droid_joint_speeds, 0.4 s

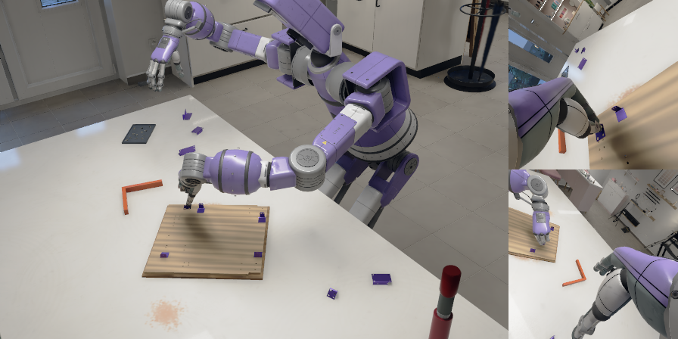R joints 117 78 -50 108 96 -87 7, 472 -328 316, 0 -1 -100, 91 42 0, 96, tips 15 -12 123, 21 106 124, 4 106 125, -13 107 122. L joints 104 19 -72 64 107 -70 -87, 587 -26 69, 22 -19 -96, 46 88 -7, 0, tips 15 -41 124, 17 -52 126, 6 -44 66, -10 -42 59. Torso joints 334. Base. Camera 1055 1163 983, -42 -72 -55, -84 54 -6

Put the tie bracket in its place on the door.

[0.00, 0.00, 0.00, 0.00, 0.00, 0.00, 0.00, 0.00, 0.000, 0.000, 0.000, 0.000, 0.000, 0.000, 0.000, 0.000, 0.000, 0.000, 0.000, 0.000, 0.08, -0.43, 0.06, -0.84, 0.07, -0.25, -0.54, 1.00, 0.000, 0.000, 0.000, 0.000, 0.000, 0.000, 0.000, 0.000, 0.000, 0.000, 0.000, 0.000, 0.000, 0.000, 0.000, 0.000]
